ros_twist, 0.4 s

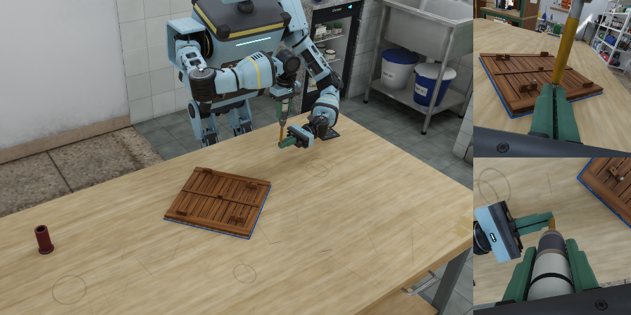R 448 -68 271, 1 0 -100, 2 -100 0, 31. L 449 -60 127, 5 -100 -6, -100 -5 0, 2. Base. Camera 1628 -1096 1143, -67 47 -57, 56 83 3

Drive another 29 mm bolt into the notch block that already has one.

right_twist: {linear: {x: 0.005, y: -0.003, z: -0.003}, angular: {x: 0.00, y: 0.00, z: 0.00}}
right_gripper: {position: 0.001}
left_twist: {linear: {x: 0.000, y: 0.000, z: 0.000}, angular: {x: 0.00, y: 0.00, z: 0.00}}
left_gripper: {position: 0.000}
cmd_vel: {linear: {x: 0.000, y: 0.000}, angular: {z: 0.000}}
